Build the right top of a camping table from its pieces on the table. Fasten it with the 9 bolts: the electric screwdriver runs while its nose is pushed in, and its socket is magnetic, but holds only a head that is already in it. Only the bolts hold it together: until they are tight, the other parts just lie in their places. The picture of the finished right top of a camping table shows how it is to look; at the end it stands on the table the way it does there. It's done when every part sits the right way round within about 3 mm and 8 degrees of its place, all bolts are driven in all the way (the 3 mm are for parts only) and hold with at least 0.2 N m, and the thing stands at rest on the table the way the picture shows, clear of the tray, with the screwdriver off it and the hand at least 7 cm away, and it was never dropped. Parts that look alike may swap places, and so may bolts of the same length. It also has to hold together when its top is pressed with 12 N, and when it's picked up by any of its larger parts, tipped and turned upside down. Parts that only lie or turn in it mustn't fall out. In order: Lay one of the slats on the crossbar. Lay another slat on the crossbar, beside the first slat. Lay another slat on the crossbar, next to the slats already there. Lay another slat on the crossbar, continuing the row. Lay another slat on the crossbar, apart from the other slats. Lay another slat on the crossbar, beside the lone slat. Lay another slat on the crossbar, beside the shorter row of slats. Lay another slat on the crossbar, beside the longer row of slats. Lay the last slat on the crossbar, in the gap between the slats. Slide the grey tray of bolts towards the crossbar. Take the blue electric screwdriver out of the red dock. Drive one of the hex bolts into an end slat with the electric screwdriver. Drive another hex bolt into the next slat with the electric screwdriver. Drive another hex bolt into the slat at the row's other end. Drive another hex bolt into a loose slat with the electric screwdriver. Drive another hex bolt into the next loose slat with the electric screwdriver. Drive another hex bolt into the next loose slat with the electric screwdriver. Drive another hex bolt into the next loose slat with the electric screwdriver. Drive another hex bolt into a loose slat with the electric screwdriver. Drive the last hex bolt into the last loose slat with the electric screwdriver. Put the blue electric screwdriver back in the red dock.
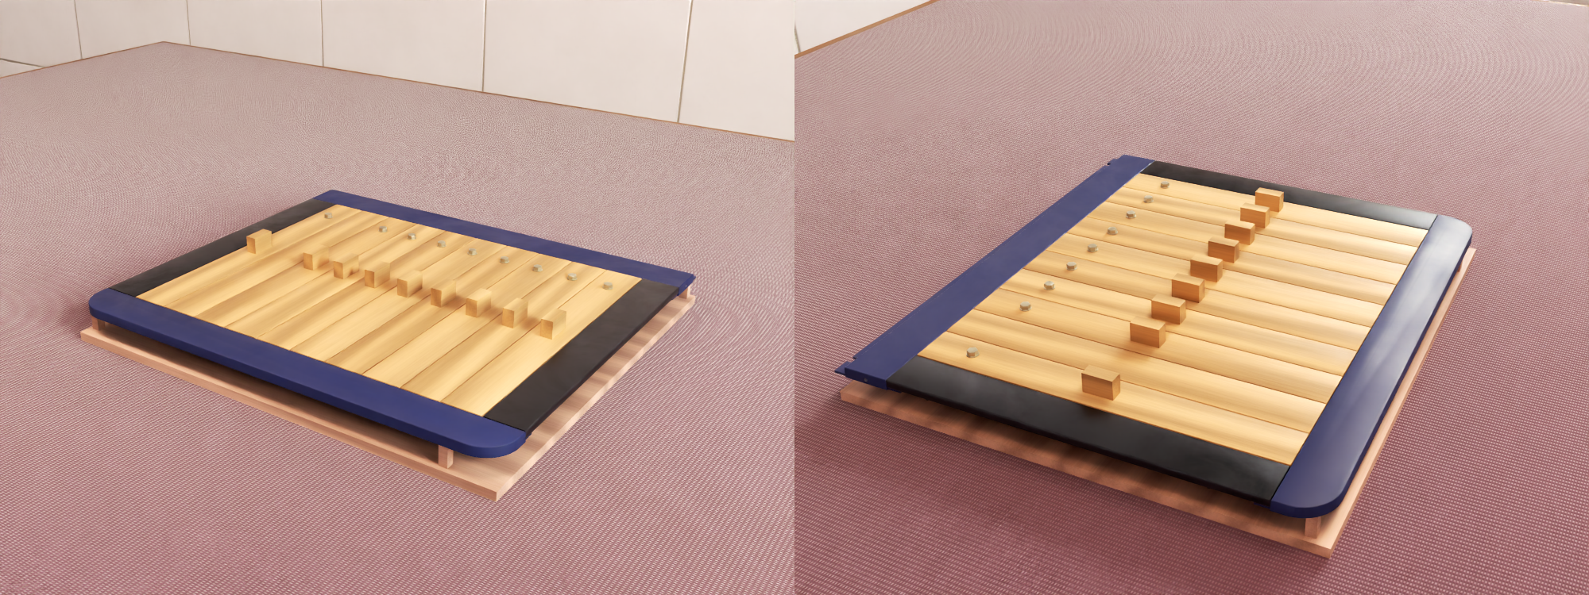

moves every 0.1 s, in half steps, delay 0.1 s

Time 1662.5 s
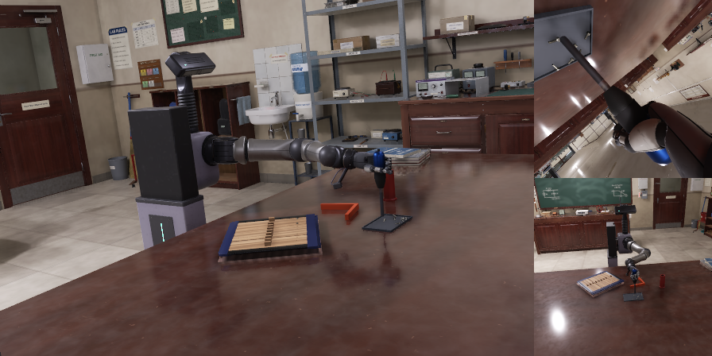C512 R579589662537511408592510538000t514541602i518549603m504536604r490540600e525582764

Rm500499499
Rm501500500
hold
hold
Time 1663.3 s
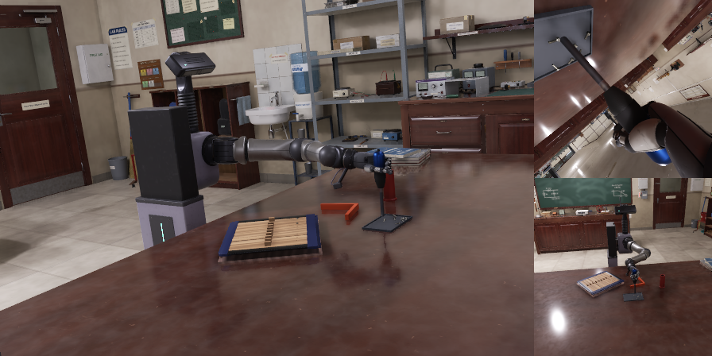C512 R579589662537511408592510538000t513541602i518548603m503535603r490539599e525582764

Ri499493497m500501501
hold
Rm500497498
hold
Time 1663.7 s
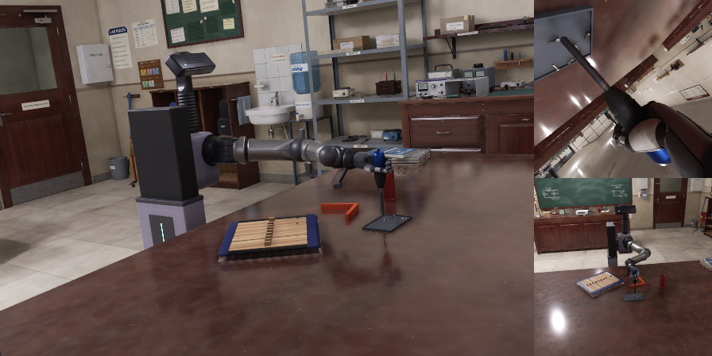C512 R579589662537511408592510538000t513541602i518548603m503537604r490539599e525582764

Rm501499499
Rm501501501
Rm501500500
Rm500497499
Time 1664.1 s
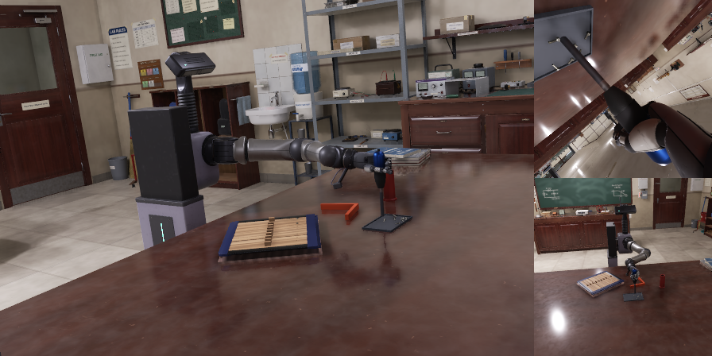C512 R579589662537511408592510538000t513541602i518548603m504537604r490539599e525582764

Rt499509496m500496498
hold
Rm501499499
Rm501500500
